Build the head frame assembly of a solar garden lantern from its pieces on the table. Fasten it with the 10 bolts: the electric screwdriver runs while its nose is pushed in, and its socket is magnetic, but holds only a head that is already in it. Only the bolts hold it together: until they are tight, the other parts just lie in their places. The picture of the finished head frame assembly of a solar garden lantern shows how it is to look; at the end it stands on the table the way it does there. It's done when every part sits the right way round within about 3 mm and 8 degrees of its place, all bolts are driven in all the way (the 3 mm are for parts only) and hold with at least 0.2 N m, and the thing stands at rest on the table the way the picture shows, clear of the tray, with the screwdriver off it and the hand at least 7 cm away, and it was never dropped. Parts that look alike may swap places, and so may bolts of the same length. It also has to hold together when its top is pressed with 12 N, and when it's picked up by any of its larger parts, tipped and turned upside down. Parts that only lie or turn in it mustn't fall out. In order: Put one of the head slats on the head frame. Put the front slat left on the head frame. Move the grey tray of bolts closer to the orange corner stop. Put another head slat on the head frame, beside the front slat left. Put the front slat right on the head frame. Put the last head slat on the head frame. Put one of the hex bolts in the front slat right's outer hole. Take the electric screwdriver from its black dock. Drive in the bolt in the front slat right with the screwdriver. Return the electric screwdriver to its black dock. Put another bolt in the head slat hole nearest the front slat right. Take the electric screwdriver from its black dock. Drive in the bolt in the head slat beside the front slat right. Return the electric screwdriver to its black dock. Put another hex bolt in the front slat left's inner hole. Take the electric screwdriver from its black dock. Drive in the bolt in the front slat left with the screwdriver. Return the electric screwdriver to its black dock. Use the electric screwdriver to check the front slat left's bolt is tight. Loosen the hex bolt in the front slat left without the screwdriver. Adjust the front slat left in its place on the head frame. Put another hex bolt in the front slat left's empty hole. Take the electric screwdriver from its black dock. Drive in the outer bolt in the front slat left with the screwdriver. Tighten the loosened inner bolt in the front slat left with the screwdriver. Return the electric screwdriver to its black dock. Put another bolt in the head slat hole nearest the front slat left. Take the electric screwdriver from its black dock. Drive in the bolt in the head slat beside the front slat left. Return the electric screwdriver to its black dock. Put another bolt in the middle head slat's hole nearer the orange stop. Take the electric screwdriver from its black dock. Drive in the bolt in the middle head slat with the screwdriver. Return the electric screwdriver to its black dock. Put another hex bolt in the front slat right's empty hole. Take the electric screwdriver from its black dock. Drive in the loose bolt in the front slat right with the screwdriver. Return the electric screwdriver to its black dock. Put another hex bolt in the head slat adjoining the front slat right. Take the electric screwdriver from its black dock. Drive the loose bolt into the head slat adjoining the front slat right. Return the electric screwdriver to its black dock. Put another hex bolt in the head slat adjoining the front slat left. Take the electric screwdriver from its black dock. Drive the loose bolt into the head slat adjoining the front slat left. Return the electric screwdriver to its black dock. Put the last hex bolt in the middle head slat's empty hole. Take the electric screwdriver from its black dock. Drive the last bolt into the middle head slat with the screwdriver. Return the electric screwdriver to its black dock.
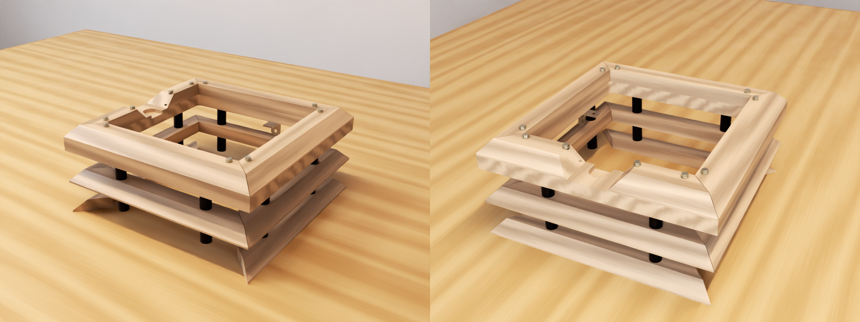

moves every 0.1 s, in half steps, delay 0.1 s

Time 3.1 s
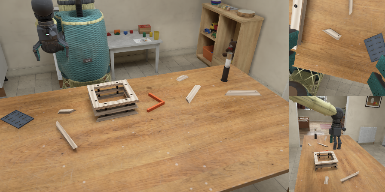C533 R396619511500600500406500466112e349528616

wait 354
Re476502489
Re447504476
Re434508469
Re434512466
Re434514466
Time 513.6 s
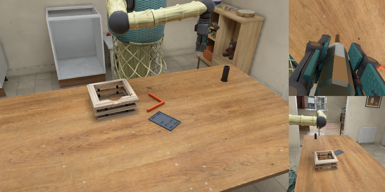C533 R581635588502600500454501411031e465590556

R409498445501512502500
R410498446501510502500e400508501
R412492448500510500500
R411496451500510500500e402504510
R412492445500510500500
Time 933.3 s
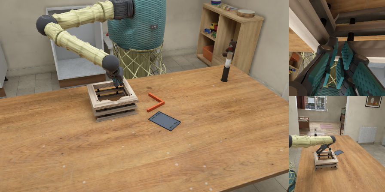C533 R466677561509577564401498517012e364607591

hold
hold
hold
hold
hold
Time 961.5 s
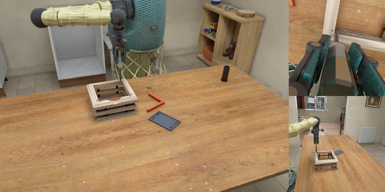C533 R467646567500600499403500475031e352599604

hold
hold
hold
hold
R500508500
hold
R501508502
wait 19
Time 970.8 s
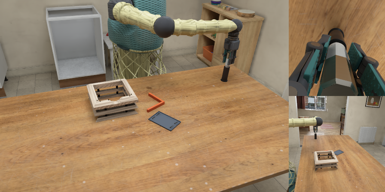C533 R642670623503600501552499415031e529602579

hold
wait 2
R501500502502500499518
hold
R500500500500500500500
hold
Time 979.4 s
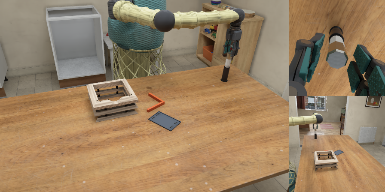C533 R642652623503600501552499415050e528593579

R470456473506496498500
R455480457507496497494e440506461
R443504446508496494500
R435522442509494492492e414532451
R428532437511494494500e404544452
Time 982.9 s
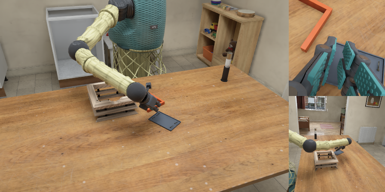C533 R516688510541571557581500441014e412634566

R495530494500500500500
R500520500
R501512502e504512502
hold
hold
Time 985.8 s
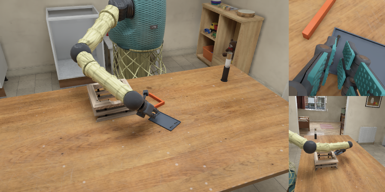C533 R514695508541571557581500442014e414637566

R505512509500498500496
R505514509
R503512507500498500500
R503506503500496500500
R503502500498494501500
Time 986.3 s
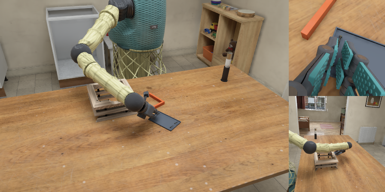C533 R515698510541570558582500443010e414638566

R503500500498494501500
R501500502500494500500
R501498502500494500500
R503498500500494500500
R503498500500494500500
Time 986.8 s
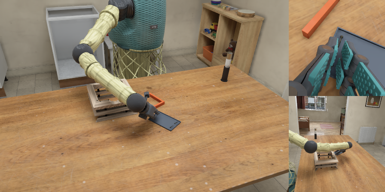C533 R515698509537571560585500448010e416638565

R503500500500492500500
R503500500500492500500
R503500500500494500500
R502498499500494500500
R503498500500494500500
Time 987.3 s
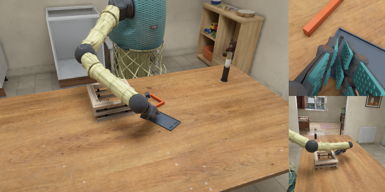C533 R516699509533571562588500453010e420638564

R503498500500494500500
R501498502498494501500
R503498500498494501500
R503498500500494500500
R503498500500494500500
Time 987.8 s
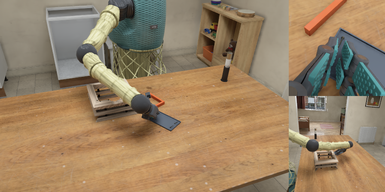C533 R516698509530571564591500458010e423637563

R502500499500494500500
R503500500501494502500
R503500500501492502500
R503500500500492500500
hold
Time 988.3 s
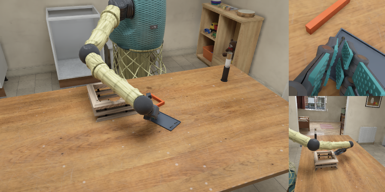C533 R517698509525570566593500464010e426637562

hold
hold
R501500502500502500500e494508502
R500500503500504500500
R500502503500504500500
hold
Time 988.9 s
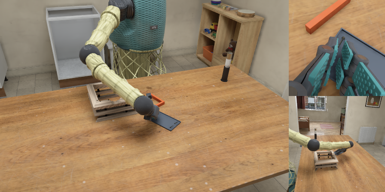C533 R517699509526570566593500464010e426638562

R501504502500502500500
R501504502
hold
hold
R501502502
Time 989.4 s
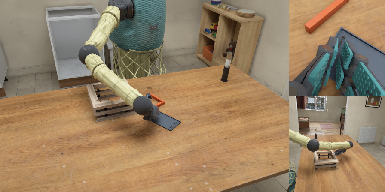C533 R517699509527570566593500462010e425638563

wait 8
R500500503
R501498504
R502498506
R503498510
R503498510
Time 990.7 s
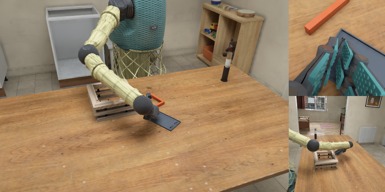C533 R517699510527570566593500462010e425638563

R503498507
R503500503
R501502502
hold
hold
hold
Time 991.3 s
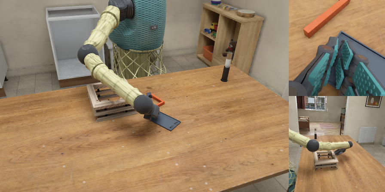C533 R517699511527570566593500462010e424638563

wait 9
R501498502
R501496502
R503496503
R503498503
R503500503
R501502502
R501504502
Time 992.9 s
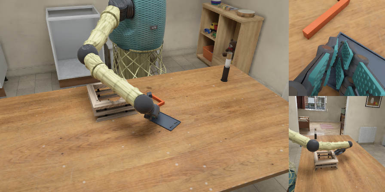C533 R518699511527570566593500462010e424638563

hold
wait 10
R500502500500500500495
R500502500500500500495
R500504500498500501495
hold
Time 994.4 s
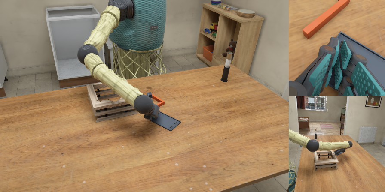C533 R518699511527570566593500462006e424638563

R501502502500500500500
hold
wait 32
R500496500
R500486500
R500464503e493490501
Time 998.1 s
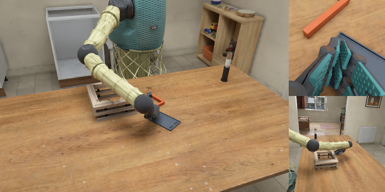C533 R518699511527571566593500462006e424638563

R498444504
R497424505497500500500
R495412504493498501500e473464499
R485406507484496503500
R473412511474496503500
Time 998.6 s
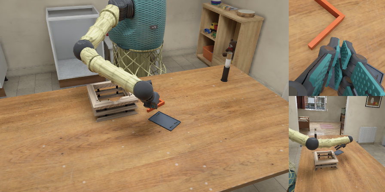C533 R516681512526574563593499463006e419631563

R460426517463494502500e421452520
R451446522454490504500
R443468525447490507500
R442484527445488508500e405470541
R440494528445488511500
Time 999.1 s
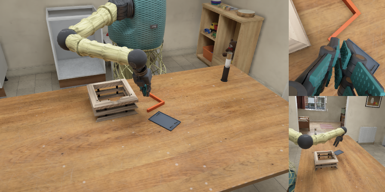C533 R504666517519594529596490472006e398619569

R441500529445488511500
R441502529443486513500
R440504531444486514500e425490553
R439504529446488516500
R440504525447490517500
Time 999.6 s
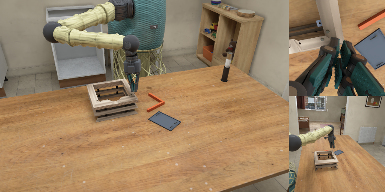C533 R488667525506598479599491490006e375613582

R448502524453490518500
R455500524457490517500
R462504520463492515500
R467510516469494512500
R478520510479498509500e485512517
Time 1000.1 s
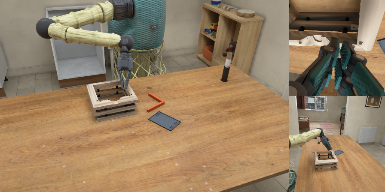C533 R475668531497582442600504500006e361612594

R489528509489498506500
R498526504
R500516500498500501500
hold
hold
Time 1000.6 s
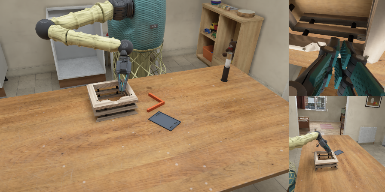C533 R472673532495577436600507500005e359614596

R501500502
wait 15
R502500499
R501500494500496500500
R501500492
R500498490
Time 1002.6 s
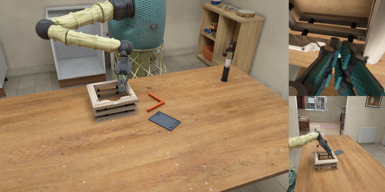C533 R472674531495577436600507502005e359614596

R501500492500498500500
R502500490
R501500492
R501500492
R502500493
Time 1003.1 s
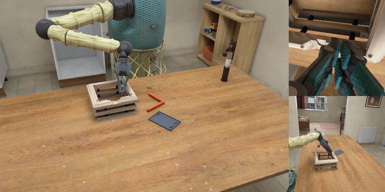C533 R472674528496577436600507503005e359614596

R501500494
R500502497
R502504499
R503506500
R503506500
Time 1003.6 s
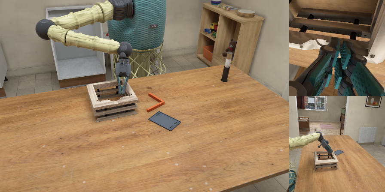C533 R472675527496577436600507503005e360614596

R503506500
hold
R500500500
hold
hold
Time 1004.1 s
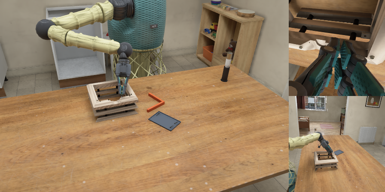C533 R472675527496577436600507503005e360614596

R503500500
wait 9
R501498502
R501494502
hold
R503494500
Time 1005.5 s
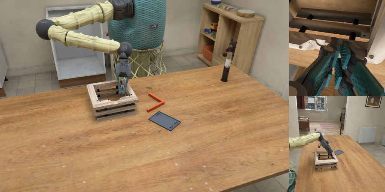C533 R473675527496577436600507503005e360614596

R503498500
R501500502
R498504501
R500506500
hold
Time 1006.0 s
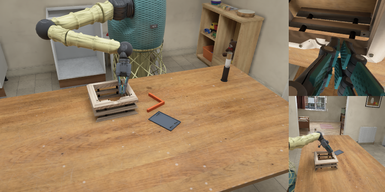C533 R473674527496577436600507503005e360614596

R501502502
R501502502
R501504502
hold
R500500500500500500500
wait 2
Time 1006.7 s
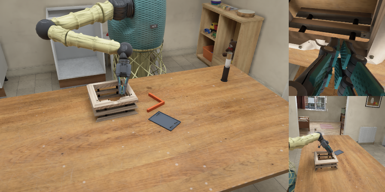C533 R473675527496576435600507503005e360614596

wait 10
R501500502
R501498502
R501496502
R500494500
hold
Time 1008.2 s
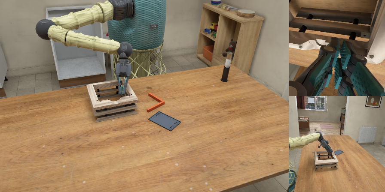C533 R473675527496576436600507503005e360614596

hold
R501502502
R501504502
R501506502
R501506502
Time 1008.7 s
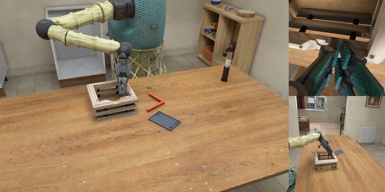C533 R472675527496576436600507503005e360614596

hold
R500500500
hold
hold
R501500502
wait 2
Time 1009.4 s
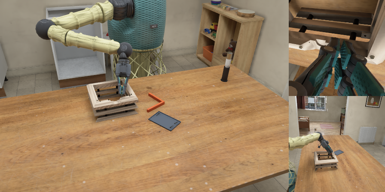C533 R472675527496576435600507503005e360614596

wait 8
R501498502
R501496502
R502494499
hold
hold
R501502502
R501506502
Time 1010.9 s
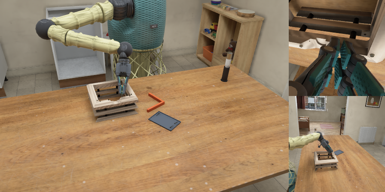C533 R473674527496576436600507503005e360613596

R501506502
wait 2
R500504500
R500506500
R500508500
R500500500
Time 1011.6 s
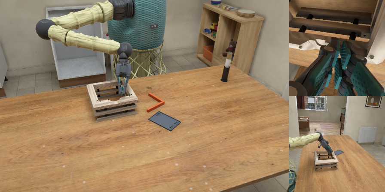C533 R473675527496576435600507503005e360614596

hold
hold
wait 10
R501500502
R501496502
hold
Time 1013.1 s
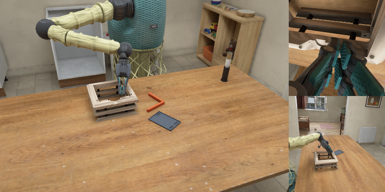C533 R473675527496576435600507503005e360614596

R501494502
hold
hold
R503502500
R501506502
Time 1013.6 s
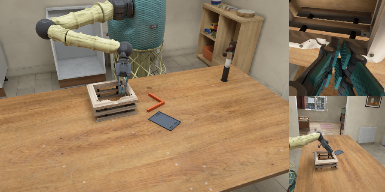C533 R473674527496576436600507503005e360613596

R500506500
R500504500
hold
hold
R501502502
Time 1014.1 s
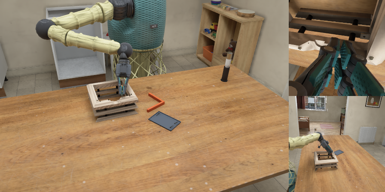C533 R473676527496576436600507503005e360614595

R501504502
hold
hold
hold
hold
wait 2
